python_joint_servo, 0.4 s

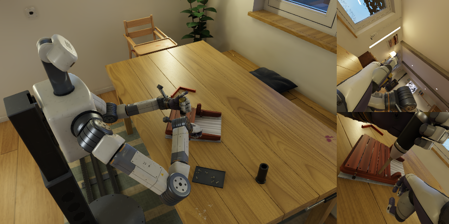R joints 39 46 -54 111 37 -65 34, 536 -163 69, 1 0 -100, 93 36 1, 6, tips 18 32 106, 18 62 107, 6 44 74, -10 40 66, -21 39 60. L joints 30 4 -33 77 129 -52 -8, 516 -119 266, -52 -82 24, -85 45 -28, 0, tips 68 -94 80, 22 -49 87, 5 -45 83, -11 -42 79, -29 -46 75. Torso joints 682. Base. Camera -34 -925 1037, 39 67 -63, 83 -55 -7
right.servo_j([0.675, 0.799, -0.940, 1.944, 0.644, -1.139, 0.600])
right.gripper.move(0.006)
right.move_thumb(0.018, 0.032, 0.106)
right.move_index(0.018, 0.062, 0.107)
right.move_middle(0.006, 0.044, 0.074)
right.move_ring(-0.010, 0.040, 0.066)
right.move_little(-0.021, 0.039, 0.060)
left.servo_j([0.525, 0.078, -0.571, 1.340, 2.244, -0.909, -0.147])
left.gripper.move(0.000)
left.move_thumb(0.068, -0.094, 0.080)
left.move_index(0.022, -0.049, 0.087)
left.move_middle(0.005, -0.045, 0.083)
left.move_ring(-0.011, -0.042, 0.079)
left.move_little(-0.029, -0.046, 0.075)
torso.move(0.682)
base.move(0.000, 0.000, 0.000)

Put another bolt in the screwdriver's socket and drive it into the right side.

right.servo_j([0.676, 0.798, -0.940, 1.941, 0.646, -1.139, 0.598])
right.move_index(0.019, 0.062, 0.107)
left.servo_j([0.525, 0.075, -0.568, 1.325, 2.244, -0.917, -0.157])
left.move_thumb(0.065, -0.095, 0.080)
left.move_index(0.022, -0.048, 0.083)
left.move_middle(0.005, -0.044, 0.078)
left.move_ring(-0.011, -0.042, 0.076)
left.move_little(-0.029, -0.045, 0.074)
